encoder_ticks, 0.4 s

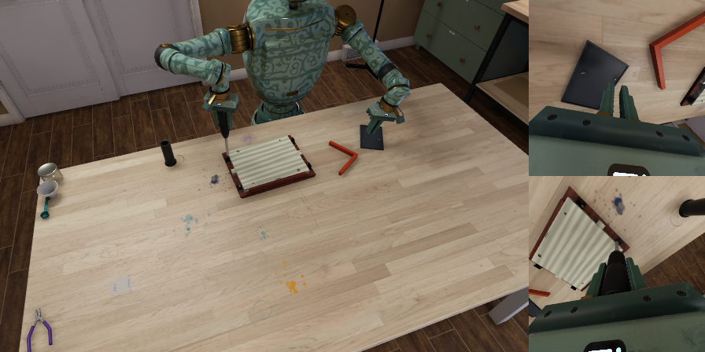R joints 123 74 -97 108 -124 123 22, 468 -399 203, 0 0 -100, -51 -86 0, 33. L joints 65 29 -37 89 124 -142 -92, 552 189 72, -11 -26 -96, -13 -95 28, 11. Torso joints 212. Base. Camera 1466 -570 1030, -64 20 -74, 32 95 -1
3445,2890,946,3277,633,3443,2303,33,2783,2378,1626,3056,3462,429,1004,11,212,0,0,2048

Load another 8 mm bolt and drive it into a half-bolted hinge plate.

3447,2890,946,3277,633,3445,2302,0,2808,2411,1562,3078,3415,442,655,11,212,0,0,2048
